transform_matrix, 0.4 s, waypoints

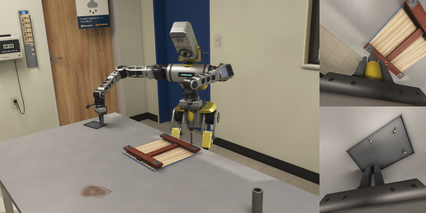R 325 -565 778, 0 0 -100, -59 -81 0, 10. L 591 176 940, 1 0 -100, 0 -100 0, 34. Base. Camera 2179 682 1529, -88 -38 -29, -38 92 -5
right matrix: 0.809 -0.587 0.000 0.325 -0.587 -0.809 0.000 -0.565 0.000 0.001 -1.000 0.778; gripper: 0.010
left matrix: 1.000 0.001 0.014 0.591 0.001 -1.000 -0.003 0.176 0.014 0.003 -1.000 0.940; gripper: 0.034
base: 0.000 0.000 0.000

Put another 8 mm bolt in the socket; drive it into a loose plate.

right matrix: 0.810 -0.587 -0.002 0.325 -0.587 -0.810 0.001 -0.564 -0.002 0.000 -1.000 0.775
left matrix: 1.000 0.001 0.011 0.591 0.001 -1.000 -0.003 0.177 0.011 0.003 -1.000 0.936; gripper: 0.000
